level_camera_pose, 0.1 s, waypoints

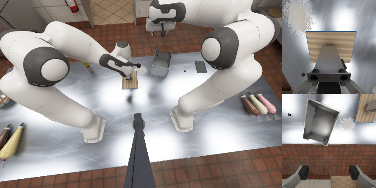R 135 546 720, 0 100 0, -99 0 -11, 80. L -109 744 522, 1 100 1, 8 1 -100, 41. Camera 889, 0 92 39, 100 0 0
R534636430500600500401500489080 L473686380501600501508501400041

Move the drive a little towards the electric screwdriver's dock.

L470687380500600500509500400031
